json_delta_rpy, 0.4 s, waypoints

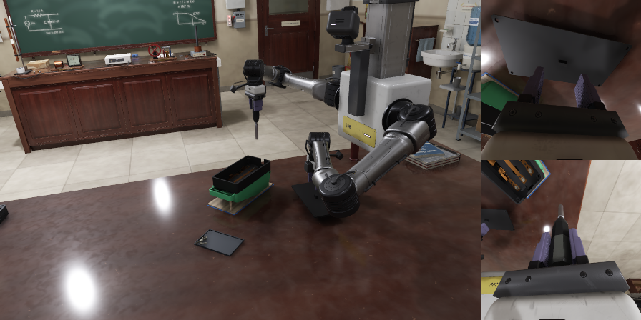R 369 -371 324, 0 -1 -100, 14 -99 1, 29. L 271 10 101, 1 -5 -100, 9 100 -4, 56. Base. Camera 920 1125 779, -27 -87 -41, -95 32 -6

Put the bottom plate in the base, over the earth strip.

{"right": {"position": {"x": 0.2, "y": -0.1, "z": 0.9}, "grip": 0.00}, "left": {"position": {"x": 0.1, "y": 1.8, "z": -24.5}, "rotation": {"roll": 0.4, "pitch": 0.3, "yaw": 0.0}, "grip": 0.40}}
